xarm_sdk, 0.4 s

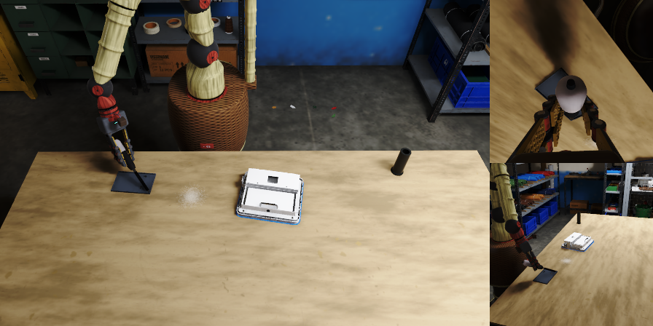R 421 -275 842, 33 16 -93, -73 67 -14, 29. Base. Camera 1373 171 1893, -66 0 -75, 0 100 0
arm.set_servo_cartesian([420.6, -275.4, 842.1, -171.7, 19.8, -129.8])
arm.set_gripper_position(188)
base.move(0.0, 0.0, 0.0)

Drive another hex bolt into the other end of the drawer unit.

arm.set_servo_cartesian([423.8, -277.3, 842.4, -171.5, 19.9, -129.9])
arm.set_gripper_position(0)
base.move(0.0, 0.1, 0.0)
